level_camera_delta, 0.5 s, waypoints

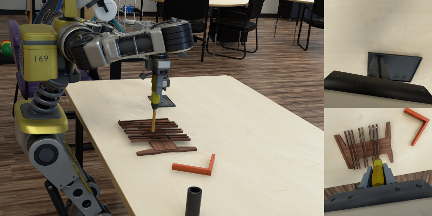R 16 507 1570, 1 100 0, 37 -1 -93, 31. L 34 706 1999, 2 100 0, -16 0 99, 6. Base. Camera 1481, 2 34 94, 100 -7 0

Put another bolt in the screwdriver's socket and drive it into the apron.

R500499500500500500490 L498500499500500500515 B500500500
